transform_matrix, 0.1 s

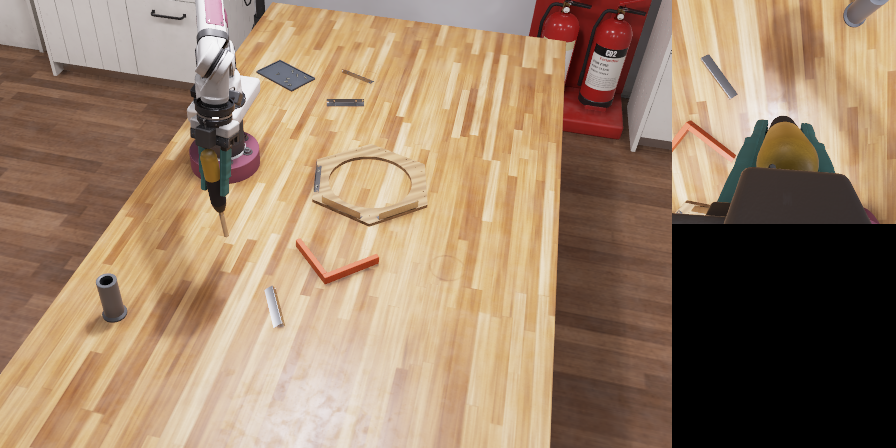R 129 -352 227, -2 -17 -98, -98 19 -1, 31. Camera 603 -1361 1107, -17 73 -66, 97 25 2
matrix: -0.188 -0.982 -0.022 0.129 -0.967 0.189 -0.173 -0.352 0.174 -0.011 -0.985 0.227; gripper: 0.031

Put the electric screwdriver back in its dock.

matrix: -0.154 -0.988 -0.018 0.089 -0.968 0.154 -0.198 -0.391 0.199 -0.014 -0.980 0.235; gripper: 0.000
